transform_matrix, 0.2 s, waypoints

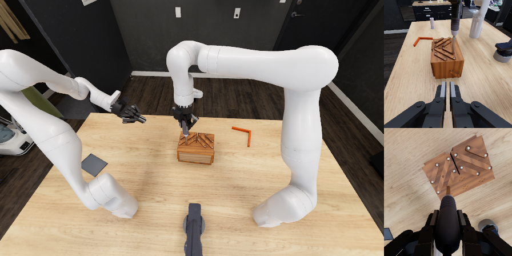R 356 62 1070, -1 1 -100, -50 -86 -1, 29. L 426 301 1019, -15 -87 -47, -98 18 0, 5. Camera -84 4 1581, 64 4 -77, 6 -100 0
right matrix: 0.865 -0.502 -0.008 0.356 -0.502 -0.865 0.013 0.062 -0.013 -0.007 -1.000 1.070; gripper: 0.029
left matrix: -0.082 -0.985 -0.155 0.426 -0.462 0.175 -0.870 0.301 0.883 0.000 -0.469 1.019; gripper: 0.005

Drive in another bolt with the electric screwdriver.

right matrix: 0.866 -0.500 -0.002 0.356 -0.500 -0.866 0.005 0.061 -0.004 -0.003 -1.000 1.067; gripper: 0.019
left matrix: -0.073 -0.985 -0.155 0.427 -0.458 0.171 -0.872 0.301 0.886 0.007 -0.464 1.019; gripper: 0.007
